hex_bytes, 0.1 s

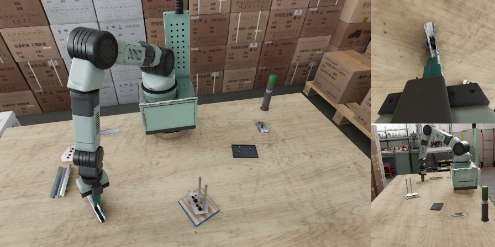R -342 759 453, -14 99 -11, -76 -17 -62, 0. Camera 800, -1 65 76, 100 1 0

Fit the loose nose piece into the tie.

8158137988277FE81BFFF
